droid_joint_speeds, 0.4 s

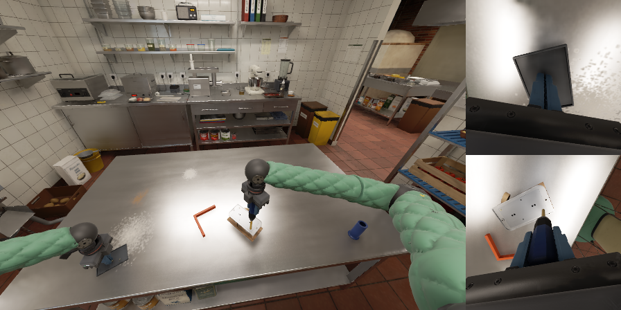R joints 57 49 -70 132 70 -100 139, 538 -146 974, 0 0 -100, -87 -49 0, 32. L joints 75 80 -114 120 65 -58 138, 498 488 775, 0 0 -100, 100 0 0, 2. Torso joints 762. Camera 146 -8 1538, 81 -11 -58, -13 -99 0

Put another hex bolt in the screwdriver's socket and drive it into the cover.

[0.00, 0.00, 0.00, 0.00, 0.00, 0.00, 0.00, 0.80, 0.00, 0.00, 0.00, 0.00, 0.00, 0.00, 0.00, 1.00, 0.000]
